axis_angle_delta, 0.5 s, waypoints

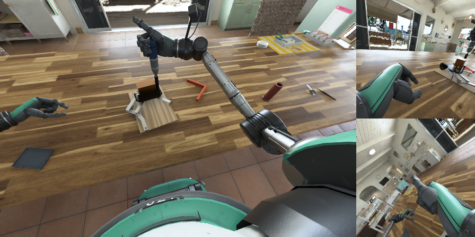R 572 18 303, -28 96 -5, 96 28 1, 0, tips 65 96 80, 22 39 68, 5 39 73, -11 35 71, -29 48 77. L 556 380 73, 1 -80 -59, -94 19 -27, 7, tips 14 -31 124, 15 -63 125, 7 -44 74, -10 -40 66, -21 -39 59. Base. Head -14 49. Camera 135 -19 506, 52 -16 -84, -24 -97 3

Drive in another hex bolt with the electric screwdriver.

right position: 0.0 0.0 -0.9; rotation: -0.76 0.63 -0.14 0.3; thumb: -0.1 0.0 0.0; index: 0.0 0.2 -0.4; middle: 0.0 0.2 -0.5; ring: 0.0 0.2 -0.3; little: 0.0 0.0 -0.1
left position: 0.0 0.0 0.0; rotation: 0.37 0.35 -0.86 0.2; gripper: 0.7; thumb: 0.0 0.0 0.0; index: 0.0 0.0 0.0; middle: 0.0 0.0 0.0; little: 0.0 0.0 -0.1
base: 0.0 0.0 0.0
head: 0.1 0.0
